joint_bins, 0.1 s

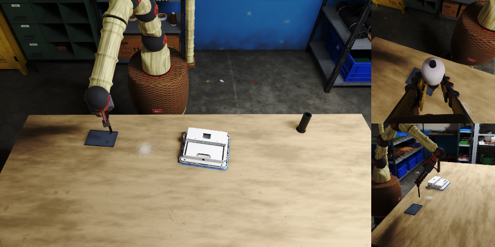R joints 12 22 19 81 -18 89 150, 497 -188 989, -56 -20 -80, -38 92 4, 29. Torso joints 124. Base. Camera 1373 171 1893, -66 0 -75, 0 100 0

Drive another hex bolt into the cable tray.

132 133 129 126 127 126 132 0 128 128 128 128
